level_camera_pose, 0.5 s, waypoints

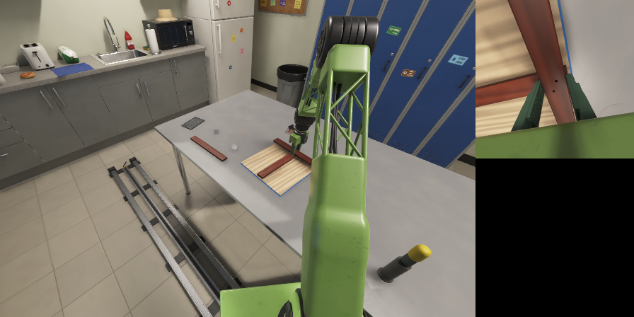R 336 724 858, 0 100 0, 78 0 63, 40. Base. Head -5 42. Camera 748, 0 67 74, 100 0 0
R584681465500600500578500563040 B500500500 E500500

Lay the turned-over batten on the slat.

R584682465500600499578500563030 E501500
